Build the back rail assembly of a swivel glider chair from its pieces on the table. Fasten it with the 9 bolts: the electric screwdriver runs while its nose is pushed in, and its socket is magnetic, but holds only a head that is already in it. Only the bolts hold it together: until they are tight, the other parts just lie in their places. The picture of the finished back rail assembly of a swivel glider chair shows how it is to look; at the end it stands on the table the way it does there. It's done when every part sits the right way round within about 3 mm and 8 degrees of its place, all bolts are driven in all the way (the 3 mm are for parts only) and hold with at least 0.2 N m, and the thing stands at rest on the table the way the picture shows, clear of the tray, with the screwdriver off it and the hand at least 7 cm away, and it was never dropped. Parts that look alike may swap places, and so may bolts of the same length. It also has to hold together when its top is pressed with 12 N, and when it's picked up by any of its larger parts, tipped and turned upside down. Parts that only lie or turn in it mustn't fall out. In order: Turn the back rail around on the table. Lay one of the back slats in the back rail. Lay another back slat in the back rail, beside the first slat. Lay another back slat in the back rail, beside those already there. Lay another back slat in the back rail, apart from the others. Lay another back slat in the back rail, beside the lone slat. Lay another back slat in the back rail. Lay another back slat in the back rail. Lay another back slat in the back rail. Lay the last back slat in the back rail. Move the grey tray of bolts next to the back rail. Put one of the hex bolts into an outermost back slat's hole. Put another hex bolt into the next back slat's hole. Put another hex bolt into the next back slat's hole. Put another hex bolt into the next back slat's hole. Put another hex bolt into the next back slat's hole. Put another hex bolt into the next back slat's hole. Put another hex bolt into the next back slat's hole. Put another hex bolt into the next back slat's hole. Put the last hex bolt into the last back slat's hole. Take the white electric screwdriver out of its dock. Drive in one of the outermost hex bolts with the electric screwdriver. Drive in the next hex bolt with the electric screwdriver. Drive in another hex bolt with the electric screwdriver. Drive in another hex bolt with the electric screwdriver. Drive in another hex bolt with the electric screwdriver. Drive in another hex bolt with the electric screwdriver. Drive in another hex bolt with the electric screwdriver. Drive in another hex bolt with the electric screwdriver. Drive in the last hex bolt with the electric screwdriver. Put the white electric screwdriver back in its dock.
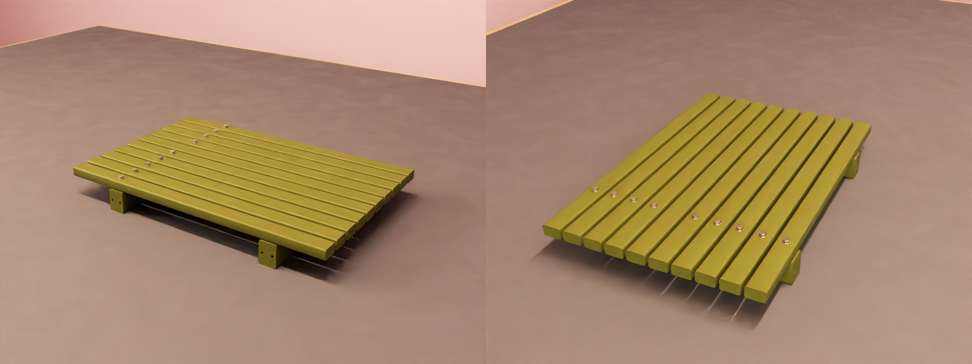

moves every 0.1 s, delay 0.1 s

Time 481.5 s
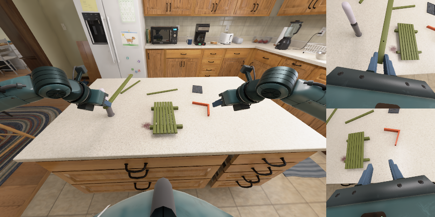C539 R564570345493577563599498514045e626547266 L439570342506578563599505485017e372534265 E500539

L521518504499498502500
L528525505498498502500
L534531507498497502500
L537533507498497503500
L539533508498496502500
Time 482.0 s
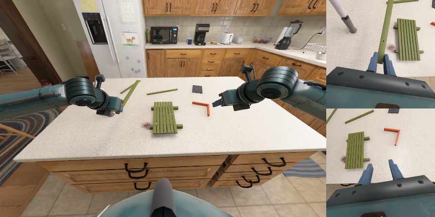C539 R564570345493577563599498514045e626547266 L451581344501580560599507489017e380536278 E500539

L539533508498495500500
L538532508497495498500
L536533507497495498500
L532533506498496498500e532515520
L526532505499497498500
